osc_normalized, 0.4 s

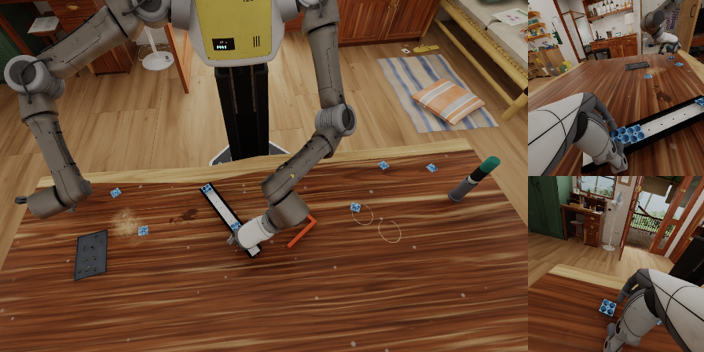R 430 -622 36, -7 -35 -94, -98 20 -1, 24, tips 15 22 122, 17 79 124, 7 47 80, -11 43 71. L 633 -48 53, -33 -20 -92, -51 86 0, 11, tips 17 -32 122, 18 -70 123, 7 -47 72, -11 -46 63. Base. Camera 975 4 869, -56 4 -83, 10 99 -2

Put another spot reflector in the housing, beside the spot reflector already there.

[0.000, 0.000, 0.000, 0.000, 0.000, 0.000, 0.53, 0.000, 0.000, 0.000, 0.000, 0.000, 0.000, 0.000, 0.000, 0.000, 0.000, 0.000, 0.000, 0.000, -0.005, -0.049, 0.003, 0.006, 0.012, 1.00, 0.000, 0.006, 0.000, 0.000, 0.000, 0.000, 0.000, 0.000, 0.000, 0.000, 0.000, 0.000, 0.000, 0.000, 0.000]
